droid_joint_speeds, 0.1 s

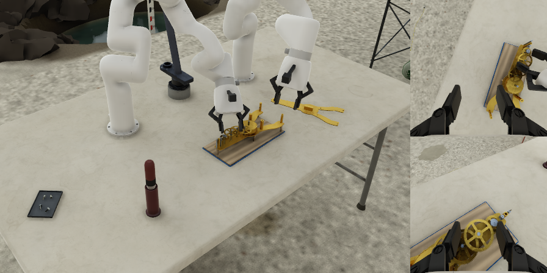R joints -52 -34 102 143 -35 28 117, 425 -90 98, 65 -39 -65, -52 -85 -2, 61. L joints -8 11 35 114 17 40 -55, 559 40 221, 15 -40 -90, -94 -35 0, 61. Camera 1324 -1012 1020, -60 53 -60, 65 76 2

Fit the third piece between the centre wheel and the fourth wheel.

[0.06, 0.03, -0.06, 0.00, -0.01, 0.04, -0.02, 0.23, 0.00, 0.00, 0.00, 0.00, 0.00, 0.00, 0.00, 0.31]
